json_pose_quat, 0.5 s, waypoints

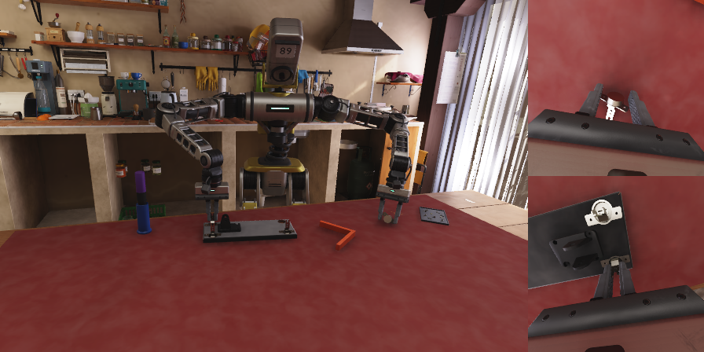R 448 -253 806, -2 0 -100, 11 -99 0, 12. L 396 396 781, 21 -16 -96, -60 -80 1, 46. Base. Camera 1499 -140 1274, -96 6 -29, 5 100 3
{"right": {"position": [0.448, -0.253, 0.806], "rotation": [0.001, 0.998, 0.056, -0.010], "gripper": 0.012}, "left": {"position": [0.396, 0.396, 0.781], "rotation": [0.046, 0.941, -0.311, 0.124], "gripper": 0.046}, "base": [0.000, 0.000, 0.000]}

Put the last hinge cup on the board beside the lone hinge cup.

{"right": {"position": [0.448, -0.253, 0.803], "rotation": [0.002, 0.998, 0.056, -0.012], "gripper": 0.000}, "left": {"position": [0.397, 0.395, 0.779], "rotation": [0.048, 0.939, -0.316, 0.125], "gripper": 0.006}}
